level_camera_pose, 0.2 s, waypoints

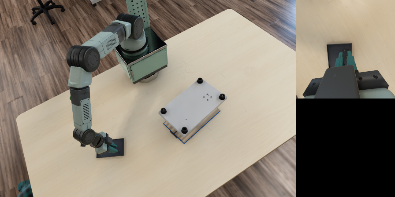R -315 1034 393, 34 94 4, 18 -2 -98, 14. Camera 1084, -11 83 55, 99 13 0
R421759348534594504518498402014

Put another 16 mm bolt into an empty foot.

R422759349527596508547494412014
